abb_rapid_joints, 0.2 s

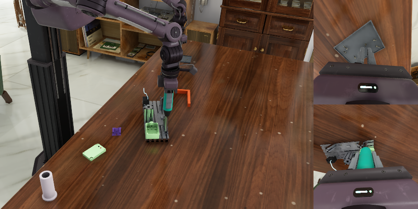R joints 99 20 -127 70 -61 19 -64, 583 -172 173, 1 -1 -100, 43 -90 1, 36. L joints 49 72 -81 59 -57 5 138, 384 603 37, 1 0 -100, -88 47 -1, 8. Torso joints 802. Base. Camera 901 -1229 873, -27 79 -54, 93 35 4
T_ROB_R: MoveAbsJ [99.4,20.3,-126.5,70.2,-60.9,18.7,-63.7], vmax, fine, tool0;
T_ROB_R: g_MoveTo 36.1;
T_ROB_L: MoveAbsJ [48.6,72.4,-80.7,58.5,-57.4,5.3,138.3], vmax, fine, tool0;
T_ROB_L: g_MoveTo 8.3;
Set_torso [801.8];
Set_base [0.0,0.0,0.0];

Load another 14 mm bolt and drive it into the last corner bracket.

T_ROB_R: MoveAbsJ [98.9,20.4,-126.6,70.0,-60.4,18.7,-63.8], vmax, fine, tool0;
T_ROB_R: g_MoveTo 26.2;
T_ROB_L: MoveAbsJ [48.7,72.4,-80.7,58.5,-57.5,5.3,138.3], vmax, fine, tool0;
T_ROB_L: g_MoveTo 18.3;
Set_base [-0.2,-0.2,0.0];
